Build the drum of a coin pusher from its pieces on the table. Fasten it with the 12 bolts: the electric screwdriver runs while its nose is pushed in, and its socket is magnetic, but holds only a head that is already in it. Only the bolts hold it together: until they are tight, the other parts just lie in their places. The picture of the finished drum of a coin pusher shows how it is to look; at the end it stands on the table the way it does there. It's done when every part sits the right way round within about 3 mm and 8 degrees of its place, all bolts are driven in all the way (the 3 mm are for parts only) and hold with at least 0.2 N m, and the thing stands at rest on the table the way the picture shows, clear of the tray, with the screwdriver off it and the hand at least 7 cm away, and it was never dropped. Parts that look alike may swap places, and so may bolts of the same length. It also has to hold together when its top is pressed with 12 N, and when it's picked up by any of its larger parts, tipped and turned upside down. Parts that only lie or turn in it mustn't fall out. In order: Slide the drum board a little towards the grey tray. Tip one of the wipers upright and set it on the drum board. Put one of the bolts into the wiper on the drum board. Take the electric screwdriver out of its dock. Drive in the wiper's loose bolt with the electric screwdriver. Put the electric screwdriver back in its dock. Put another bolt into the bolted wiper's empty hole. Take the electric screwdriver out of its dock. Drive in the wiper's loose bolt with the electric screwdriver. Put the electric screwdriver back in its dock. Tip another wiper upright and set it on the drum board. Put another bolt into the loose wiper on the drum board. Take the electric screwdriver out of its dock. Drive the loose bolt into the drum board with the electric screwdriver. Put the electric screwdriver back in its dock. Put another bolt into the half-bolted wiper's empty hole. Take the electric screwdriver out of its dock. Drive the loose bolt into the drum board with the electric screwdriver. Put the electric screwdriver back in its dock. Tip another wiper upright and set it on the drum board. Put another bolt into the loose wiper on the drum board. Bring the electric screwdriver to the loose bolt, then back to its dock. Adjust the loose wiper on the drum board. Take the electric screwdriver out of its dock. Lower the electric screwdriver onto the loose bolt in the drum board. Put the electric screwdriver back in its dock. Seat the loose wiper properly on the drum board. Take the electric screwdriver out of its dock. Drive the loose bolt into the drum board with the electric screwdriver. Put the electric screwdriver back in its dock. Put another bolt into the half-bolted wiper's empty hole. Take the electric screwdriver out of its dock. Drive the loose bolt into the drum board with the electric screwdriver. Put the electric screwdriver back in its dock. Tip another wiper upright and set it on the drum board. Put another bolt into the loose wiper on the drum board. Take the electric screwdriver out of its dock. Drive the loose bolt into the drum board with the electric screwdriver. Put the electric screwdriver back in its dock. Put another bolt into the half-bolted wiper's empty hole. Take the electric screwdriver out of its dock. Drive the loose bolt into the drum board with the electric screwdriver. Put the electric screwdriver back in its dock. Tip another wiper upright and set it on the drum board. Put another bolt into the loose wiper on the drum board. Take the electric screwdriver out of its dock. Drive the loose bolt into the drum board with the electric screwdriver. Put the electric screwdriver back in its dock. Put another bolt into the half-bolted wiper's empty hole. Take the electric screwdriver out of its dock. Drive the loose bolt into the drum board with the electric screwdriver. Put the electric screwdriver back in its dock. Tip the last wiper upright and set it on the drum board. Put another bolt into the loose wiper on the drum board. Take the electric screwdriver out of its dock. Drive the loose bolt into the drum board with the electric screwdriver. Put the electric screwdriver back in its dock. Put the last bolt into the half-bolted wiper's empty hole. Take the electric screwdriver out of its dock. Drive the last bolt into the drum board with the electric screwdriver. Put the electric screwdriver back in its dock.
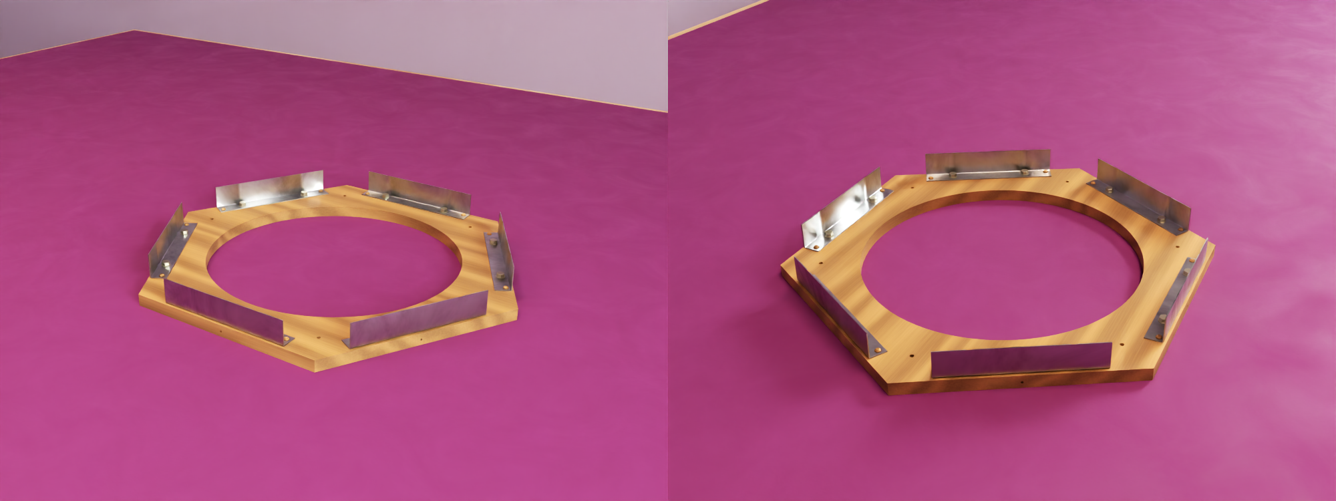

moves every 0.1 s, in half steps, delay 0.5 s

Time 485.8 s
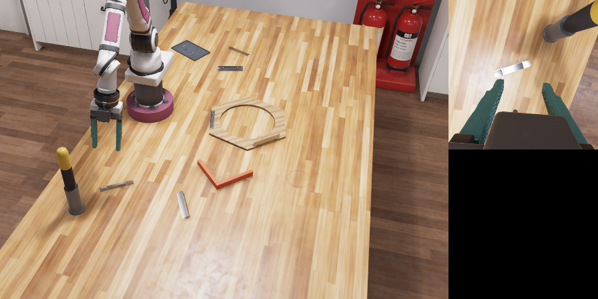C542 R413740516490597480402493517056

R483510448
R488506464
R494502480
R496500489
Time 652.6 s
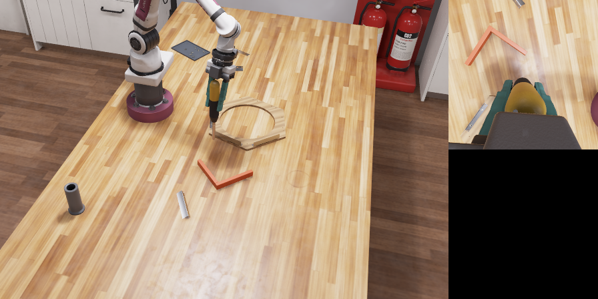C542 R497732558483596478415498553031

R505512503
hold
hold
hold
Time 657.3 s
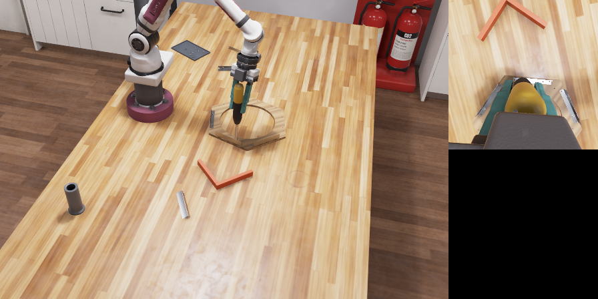C542 R514741567484596475416500554031

hold
hold
hold
hold
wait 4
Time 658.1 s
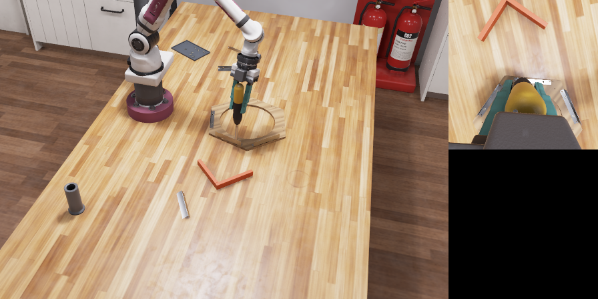C542 R514741567484596475416500554031

hold
hold
hold
hold
hold
hold
hold
R499498497503500499500
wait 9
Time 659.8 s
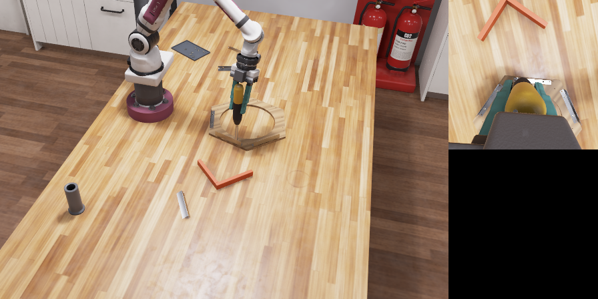C542 R514741566484596477416499554031

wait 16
R500498500501500498500
R498498499
hold
hold
hold
hold
hold
hold
hold
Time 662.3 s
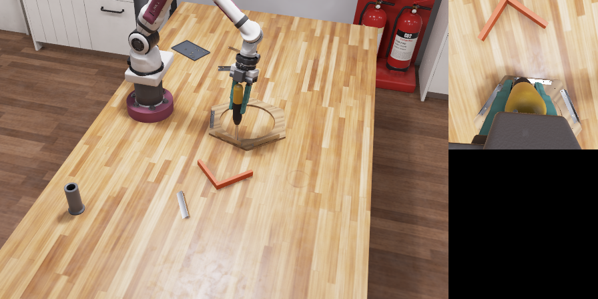C542 R514741566485596477416500554031

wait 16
R500502500
R500506500
R500506500
hold
hold
hold
hold
hold
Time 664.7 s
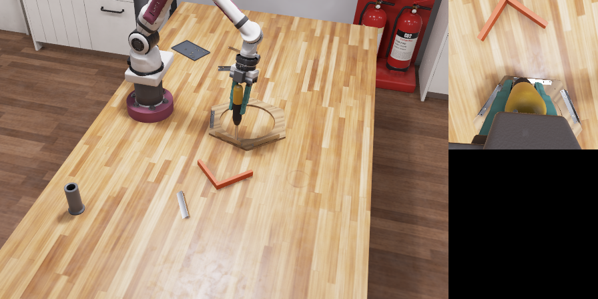C542 R514742566485596477416500554031

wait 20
R500500500
hold
R500500500
R500498500
hold
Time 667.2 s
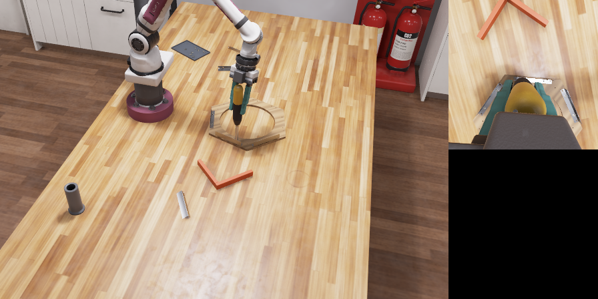C542 R514742566485596478416500554031

R500496500
hold
R500496500
hold
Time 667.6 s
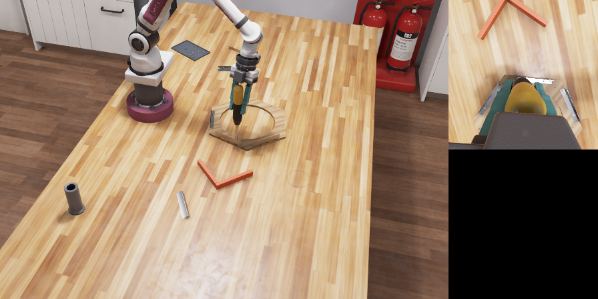C542 R514742566485596477416500554031

hold
hold
R500500500
hold
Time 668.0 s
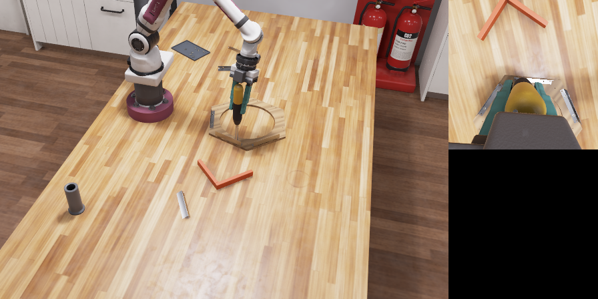C542 R514741566485596477416500554031

R500500500
R500500500
R498500499
hold
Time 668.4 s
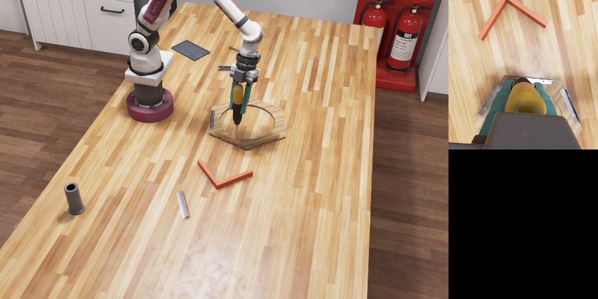C542 R514741566485596477416500554031

hold
R501502498
hold
hold
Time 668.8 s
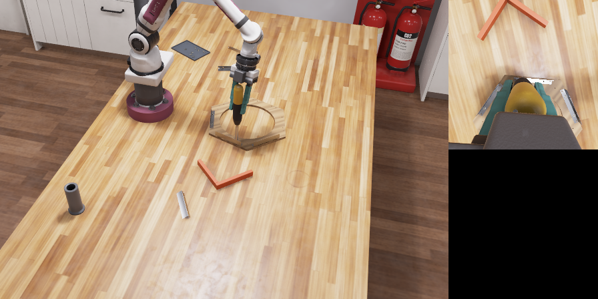C542 R514742566485596477416500554031

R498502499
hold
hold
hold
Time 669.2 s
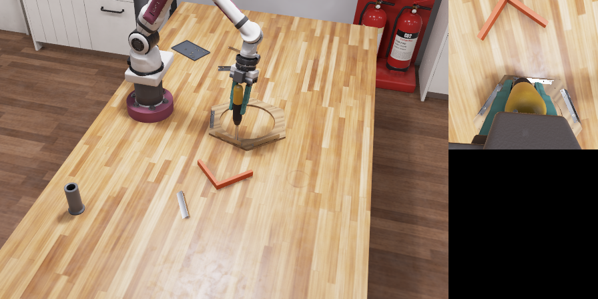C542 R514742566485596478416499554031

hold
hold
hold
hold
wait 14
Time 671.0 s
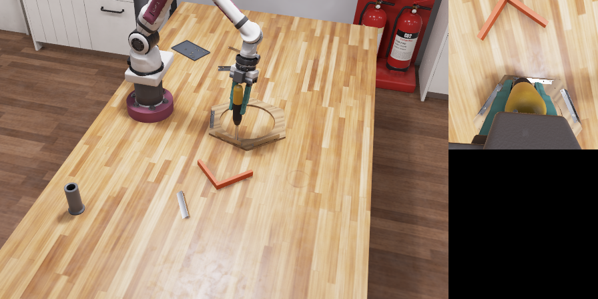C542 R514742566485596478416500554031

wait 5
R500502500
hold
R500500500
R500498500
hold
R500496500
hold
R502494501
R502492501
R500490500
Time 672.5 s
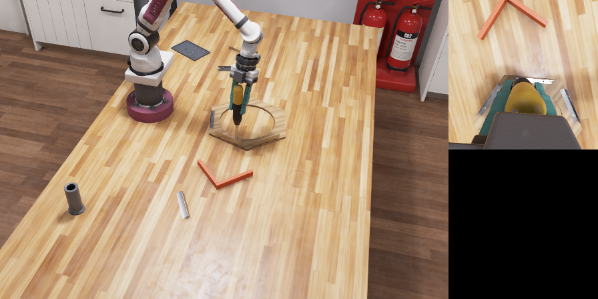C542 R514742566485596477416500554031

R499490502
R496486509497500501500
R490480517
R490484515497500501500
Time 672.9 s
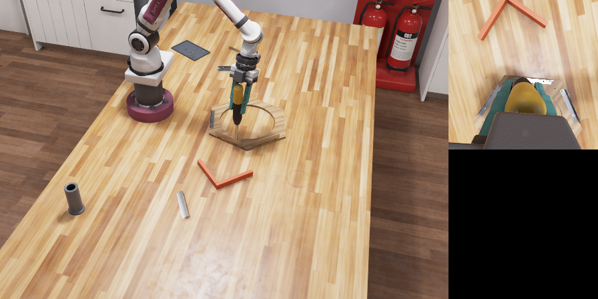C542 R514741567485596477416500554031

hold
R499498502
hold
hold
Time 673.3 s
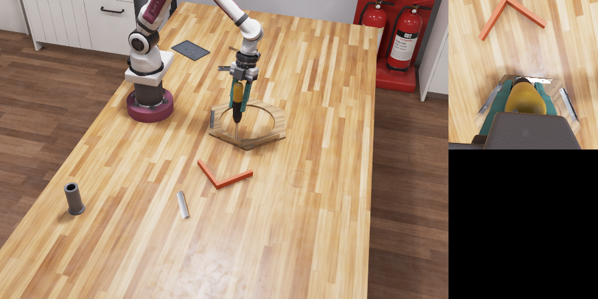C542 R513739568485596476416500554031

hold
hold
hold
hold
hold
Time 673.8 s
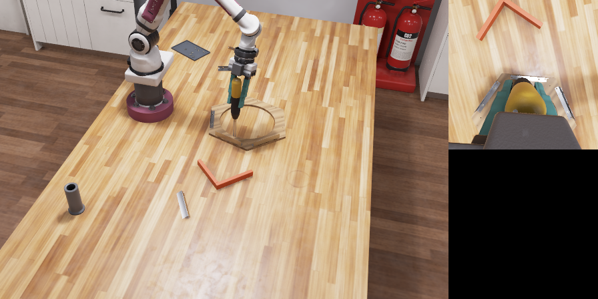C542 R512738569484596475416500554031

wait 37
R496494498
R488486492
R472478480
R447478462504500502500
R427480448505498503500
R416482438506496501500
R414482435506496501500
R412482434506496501500
R409484435504496500500
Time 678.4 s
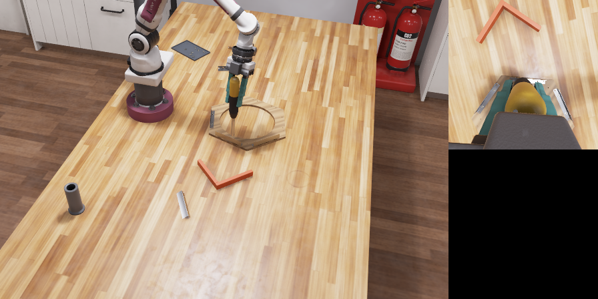C542 R508735566485596476416500554031

R409484435503496499500
R408486437503494499500
R407486439503494499500
R407486439500494500500
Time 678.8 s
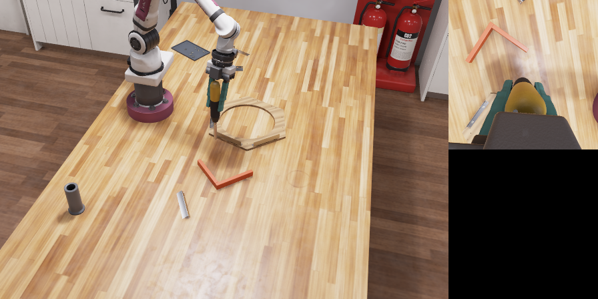C542 R491731554486597481414498552031

R407484439500494500500
R406484438498494499500
R405486439498494499500
R406486442497494501500
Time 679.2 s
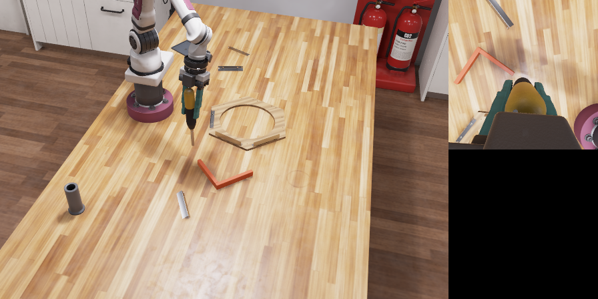C542 R473729541489598484412498548031

R406486442496494500500
R404486441493492501500
R404486441493492501500
R404486441494492504500
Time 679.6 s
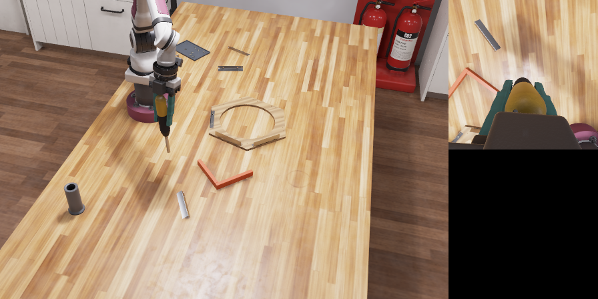C542 R456726530492598485411499545031

R404486441494494504500
R404486441491494505500
R404486441490492506500
R409488444489492508500
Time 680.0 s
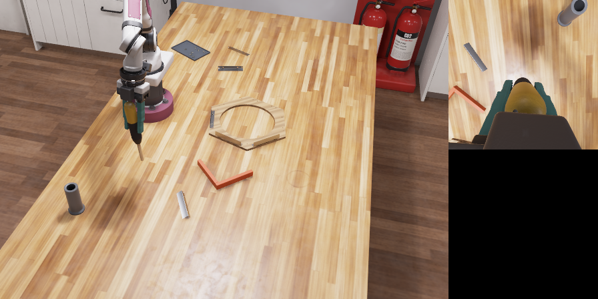C542 R434724517494598482408502540031

R420490449492494507500
R435492456495496506500
R448494464496498505500
R462500473
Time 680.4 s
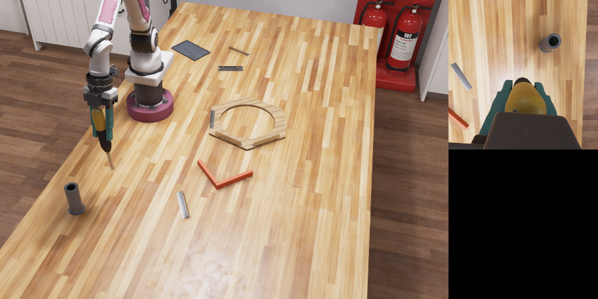C542 R415721505494597478406502535031

R473508483
R483518490
R494532495
R501544498
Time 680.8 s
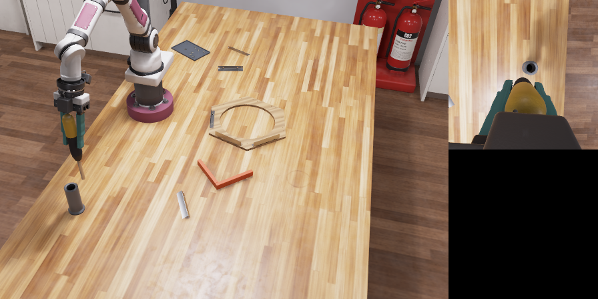C542 R399719495491596474405499532031

R502556501
R502562501
R500562500
R502554501
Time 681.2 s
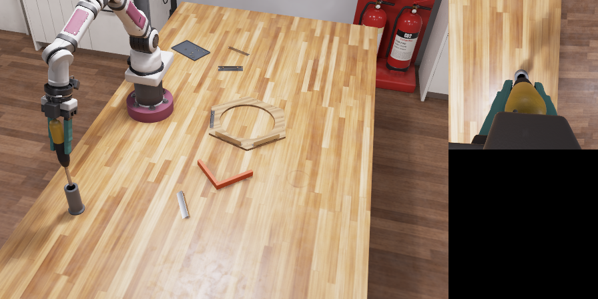C542 R394722492490596473405499532031

R499540502
R501528503
R500518500
R500514500500500500525
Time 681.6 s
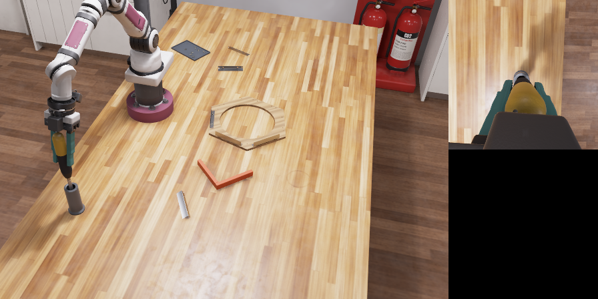C542 R394733492490596473405499532031

R500508500
hold
hold
hold
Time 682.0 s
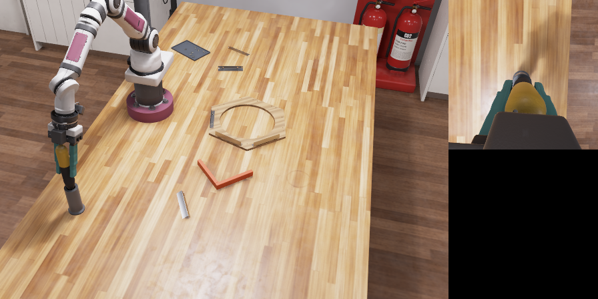C542 R395743492490596473405499531031

hold
hold
hold
hold
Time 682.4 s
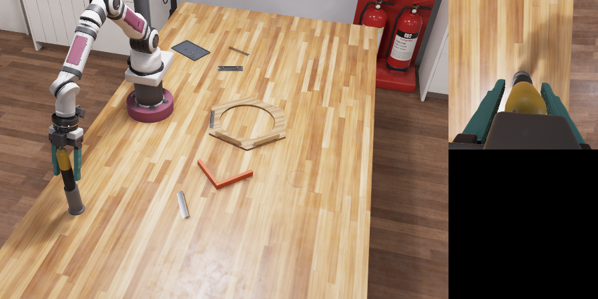C542 R395744492490596473405499532056

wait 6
R501500503
R506498516
R511496534
R517494557
R525494574
R541490572502496501500
R558488560503492499500
R575498551505484498500
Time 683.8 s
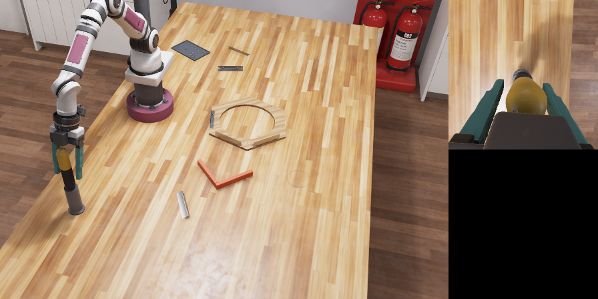C542 R396744495490596472405499531056

R586510552508474497460
R592518554510468498500
R593518555510466498500
R592520554510464498500
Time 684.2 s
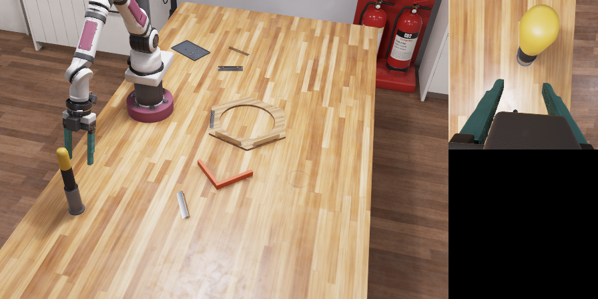C542 R404742509491595472404499529056

R591520556510464498500
R591522556510464498500
R592524554510464498500
R593524555510464498500
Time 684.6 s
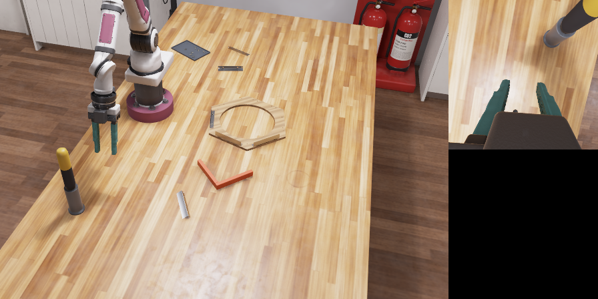C542 R422745520496597475400498509025

R595524556511462501500
R595522556511462501500
R593522555509464500500
R592522554509464500500
